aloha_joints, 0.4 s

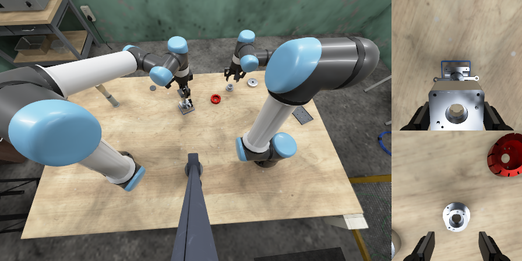R joints -1 12 116 128 90 11, 559 -292 95, -1 0 -100, 20 98 0, 58. L joints 33 7 108 116 90 -34, 417 31 175, 0 -1 -100, 92 40 0, 62. Camera -103 -4 839, 38 -2 -92, -6 -100 0
[0.569, 0.130, 1.888, 2.025, 1.568, -0.587, 0.73, -0.012, 0.214, 2.026, 2.238, 1.572, 0.186, 0.67]

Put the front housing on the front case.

[0.573, 0.158, 1.934, 2.100, 1.580, -0.584, 0.63, -0.012, 0.214, 2.026, 2.238, 1.572, 0.186, 0.67]
